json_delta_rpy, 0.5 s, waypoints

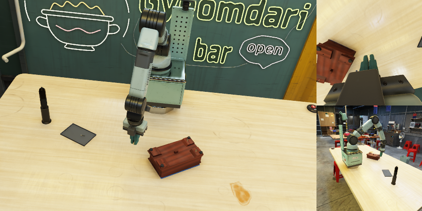R 438 -94 877, -9 2 -100, -32 -95 1, 6. Camera 1511 -36 1917, -79 2 -61, -4 99 9

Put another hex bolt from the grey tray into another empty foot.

{"arm": {"position": {"x": 45.4, "y": 102.1, "z": 20.0}, "rotation": {"roll": -7.4, "pitch": -19.2, "yaw": -26.3}, "grip": 0.00}}
